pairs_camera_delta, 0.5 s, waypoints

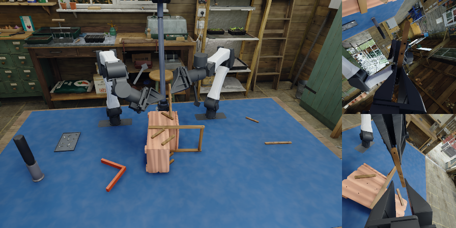R -44 -70 878, 84 38 38, 46 -15 -88, 28. L 4 -95 901, -84 31 -45, 42 -16 -89, 10. Camera 744, 2 -83 -55

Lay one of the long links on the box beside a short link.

R: position x=+12 y=+0 z=+10 rotation rx=+0.8 ry=+1.0 rz=-0.8 grip=-1 | L: position x=+0 y=+0 z=+0 grip=-5
